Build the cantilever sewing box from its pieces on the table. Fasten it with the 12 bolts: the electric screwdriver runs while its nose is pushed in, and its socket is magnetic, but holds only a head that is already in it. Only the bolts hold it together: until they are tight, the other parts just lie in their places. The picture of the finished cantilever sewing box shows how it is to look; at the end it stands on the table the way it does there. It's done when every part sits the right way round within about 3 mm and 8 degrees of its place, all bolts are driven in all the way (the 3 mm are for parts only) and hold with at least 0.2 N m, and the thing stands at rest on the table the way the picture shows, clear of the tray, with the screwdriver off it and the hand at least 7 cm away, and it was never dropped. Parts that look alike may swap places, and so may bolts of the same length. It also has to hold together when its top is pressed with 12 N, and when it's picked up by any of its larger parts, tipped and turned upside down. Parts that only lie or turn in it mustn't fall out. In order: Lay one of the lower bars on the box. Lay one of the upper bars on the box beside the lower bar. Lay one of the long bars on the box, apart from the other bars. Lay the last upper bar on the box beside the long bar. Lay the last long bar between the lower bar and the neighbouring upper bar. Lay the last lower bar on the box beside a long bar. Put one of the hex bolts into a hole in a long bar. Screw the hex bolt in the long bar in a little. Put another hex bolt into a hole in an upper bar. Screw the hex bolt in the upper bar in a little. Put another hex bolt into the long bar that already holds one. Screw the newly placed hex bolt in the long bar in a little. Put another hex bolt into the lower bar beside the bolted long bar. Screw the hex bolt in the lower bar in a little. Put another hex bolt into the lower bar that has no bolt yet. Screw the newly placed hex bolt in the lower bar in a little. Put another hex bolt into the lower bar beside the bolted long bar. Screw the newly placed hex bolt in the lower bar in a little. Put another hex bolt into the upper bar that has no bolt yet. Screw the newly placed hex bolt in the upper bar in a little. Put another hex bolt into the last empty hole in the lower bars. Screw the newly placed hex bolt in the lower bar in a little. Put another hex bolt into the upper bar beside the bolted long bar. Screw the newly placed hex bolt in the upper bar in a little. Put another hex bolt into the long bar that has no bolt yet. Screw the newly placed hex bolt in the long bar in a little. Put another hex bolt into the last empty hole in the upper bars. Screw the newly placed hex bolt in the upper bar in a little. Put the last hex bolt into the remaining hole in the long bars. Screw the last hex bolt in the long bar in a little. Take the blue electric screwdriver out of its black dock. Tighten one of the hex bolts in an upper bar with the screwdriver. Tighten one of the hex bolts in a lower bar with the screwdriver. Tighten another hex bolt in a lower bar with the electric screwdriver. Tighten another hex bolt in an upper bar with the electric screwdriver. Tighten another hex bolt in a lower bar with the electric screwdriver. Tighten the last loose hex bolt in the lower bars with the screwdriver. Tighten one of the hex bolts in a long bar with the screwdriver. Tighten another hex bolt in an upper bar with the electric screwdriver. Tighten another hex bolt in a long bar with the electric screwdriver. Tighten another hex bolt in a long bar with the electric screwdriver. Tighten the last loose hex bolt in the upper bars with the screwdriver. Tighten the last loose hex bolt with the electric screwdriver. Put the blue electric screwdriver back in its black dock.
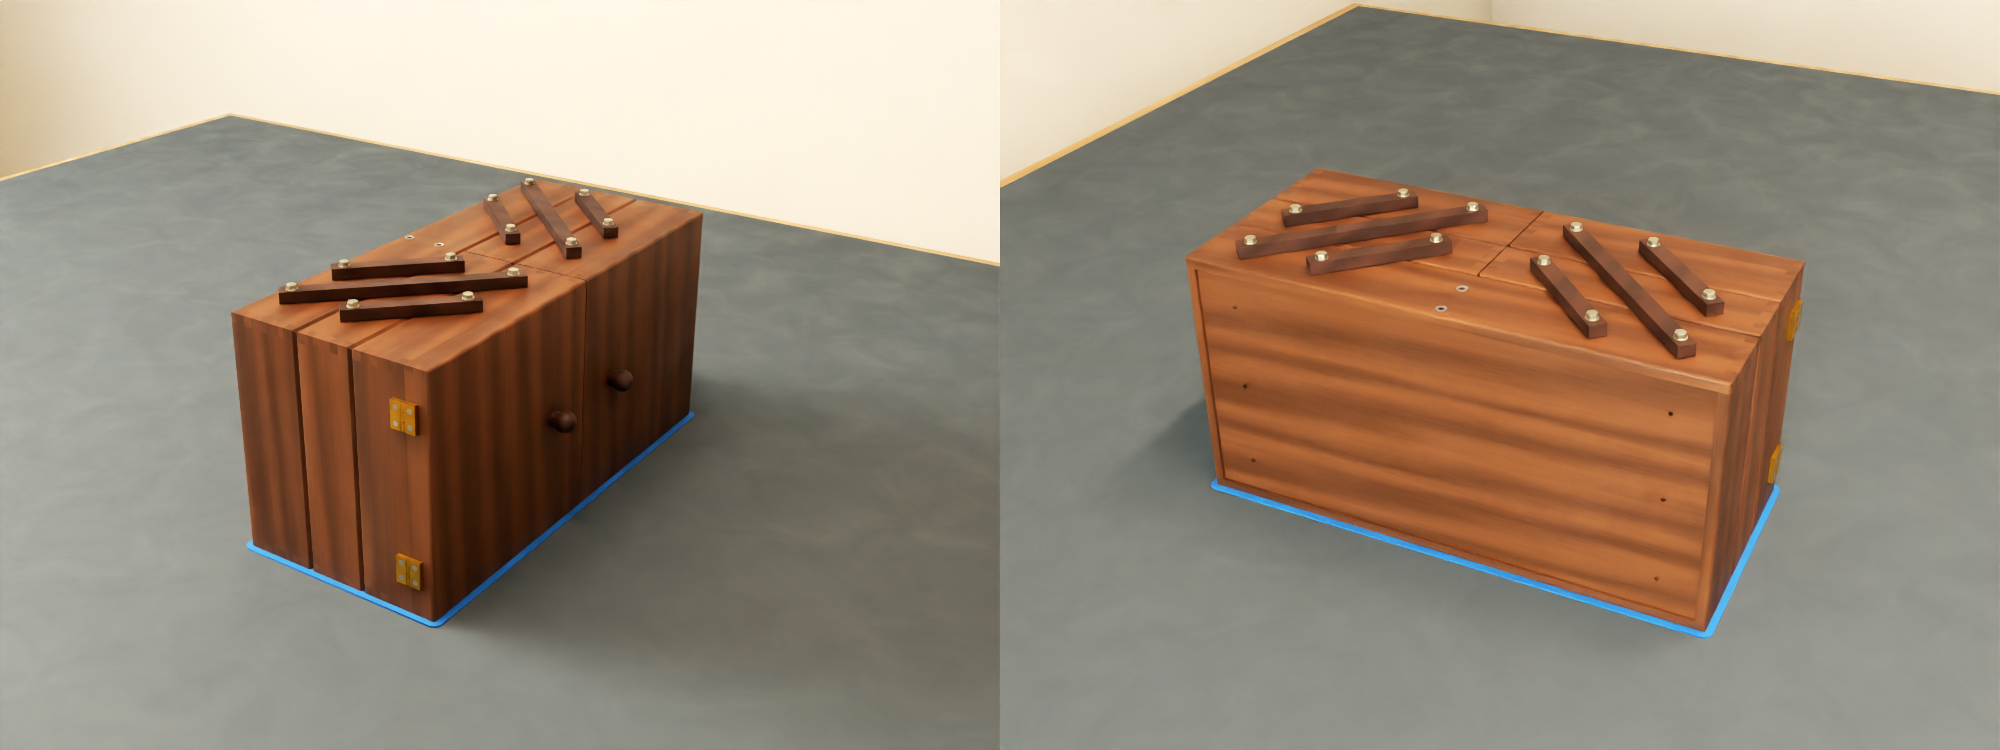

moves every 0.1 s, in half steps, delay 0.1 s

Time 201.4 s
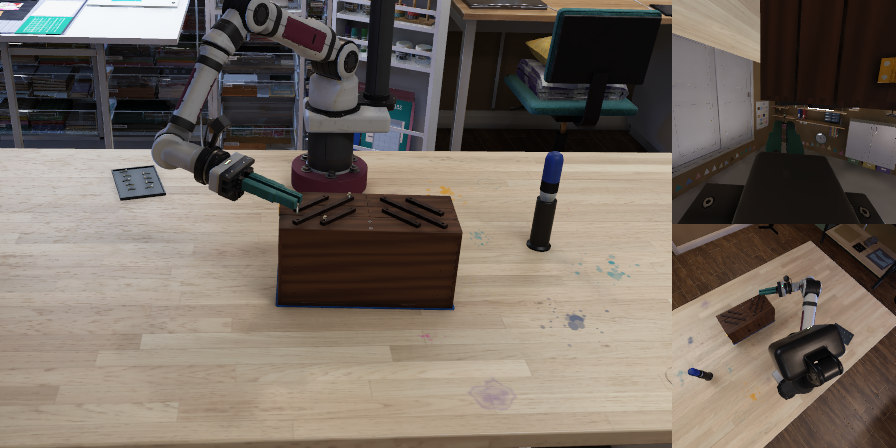C529 R492656551589514456545495589006

R498506499
hold
R500502500
hold
hold
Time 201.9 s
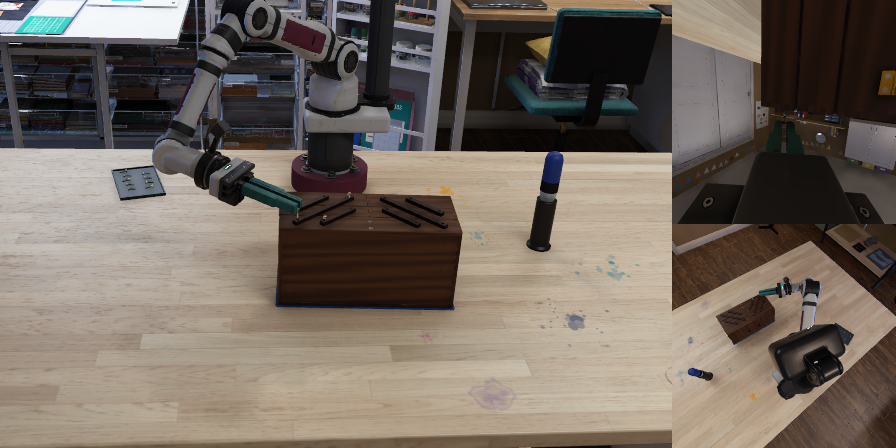C529 R491657551589514457544495589006

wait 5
R499502497
R499504497
R501504498
R500506500
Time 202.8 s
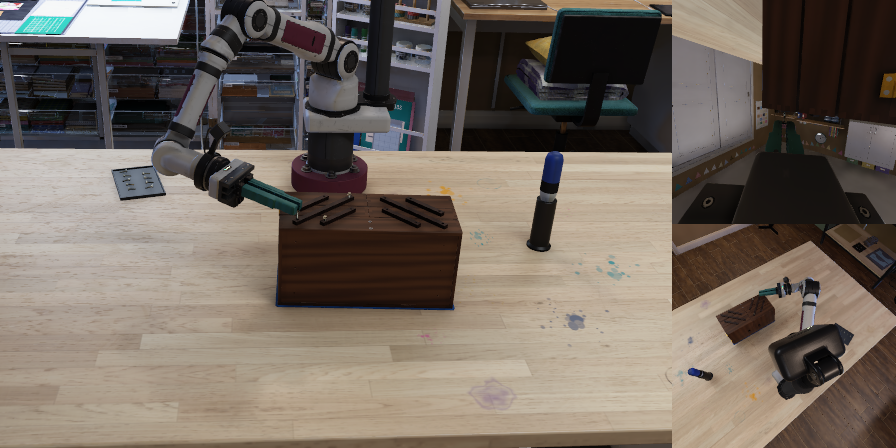C529 R491657550589514457544495589006

R500506500
hold
hold
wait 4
R500504500
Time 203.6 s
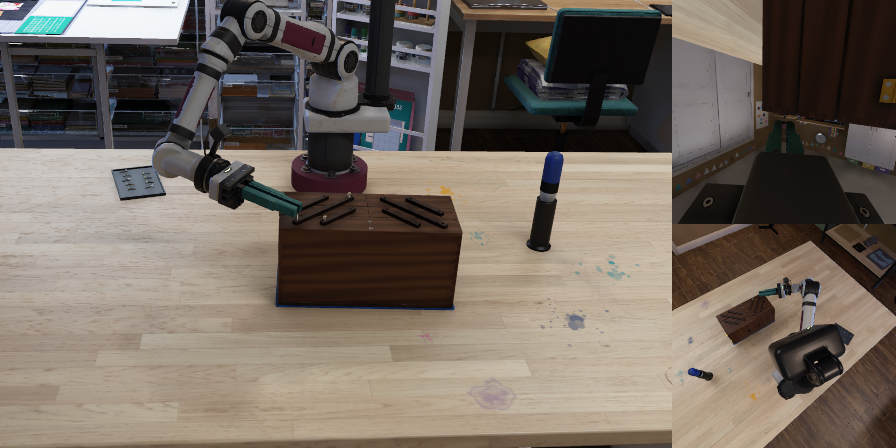C529 R491658550589514457544495589006

R500508500
hold
hold
hold
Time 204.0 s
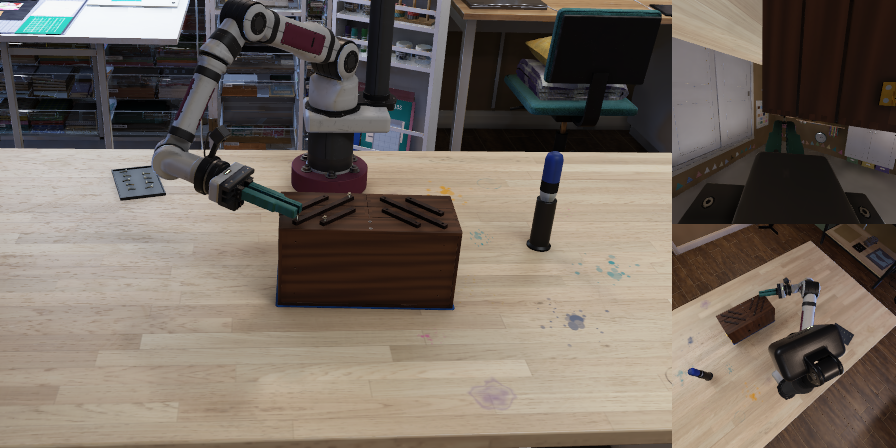C529 R491659550589513457544495589006

hold
hold
hold
hold
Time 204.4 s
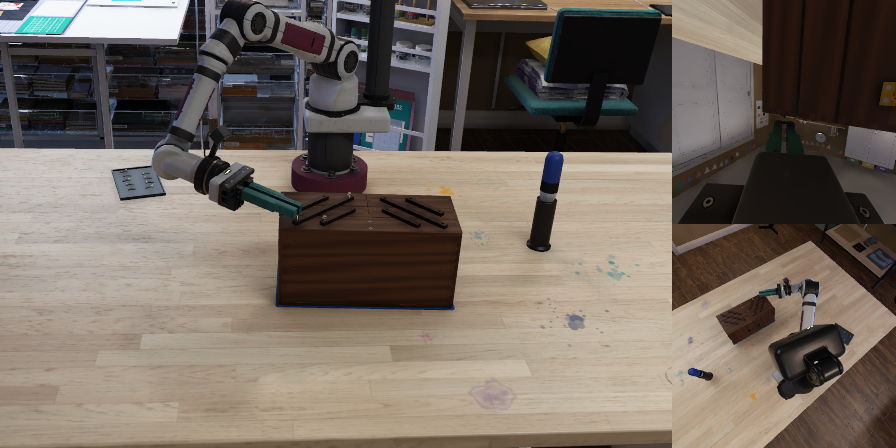C529 R491659550589513457544495589006

R502504501
hold
hold
hold
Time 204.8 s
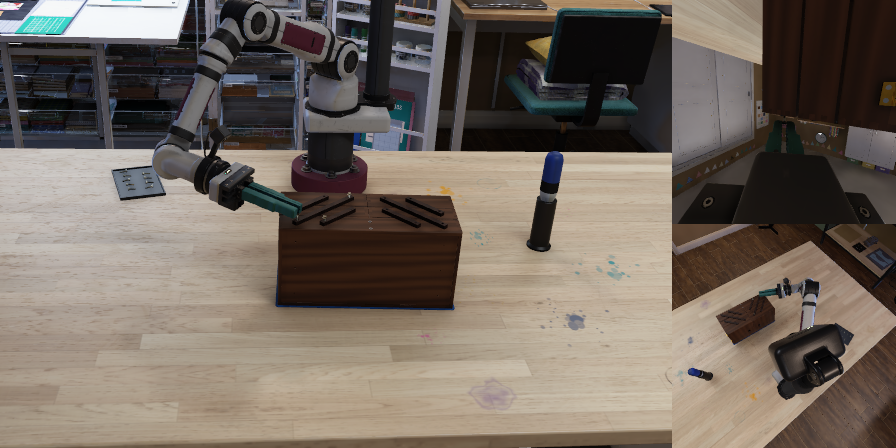C529 R491659550589514456545495589006

hold
hold
hold
R500500500
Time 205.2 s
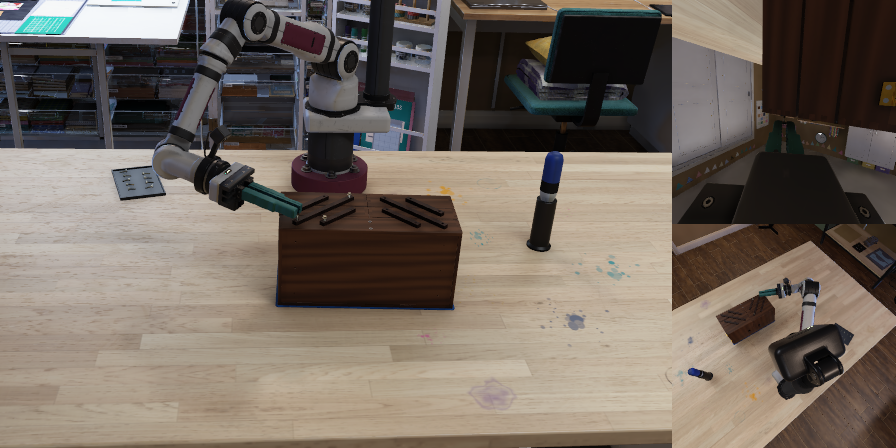C529 R491659550589514456545495589006

R500498500
R501498503
hold
hold
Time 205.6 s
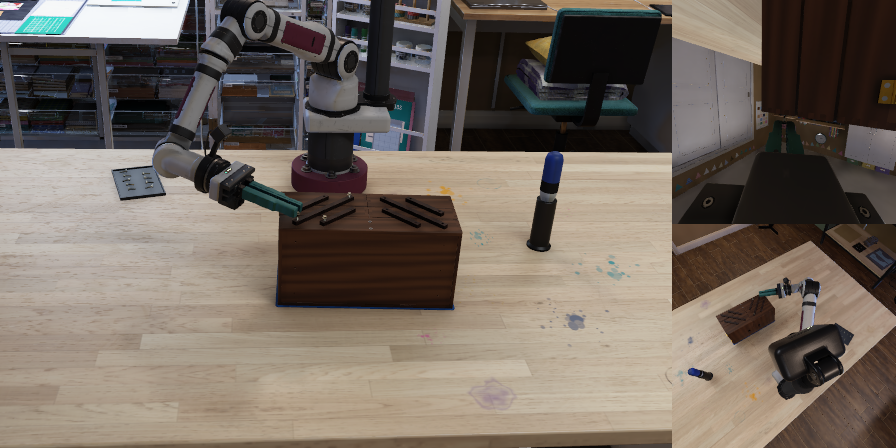C529 R492658551589514457545495589006

R498500499
R499500497
hold
hold
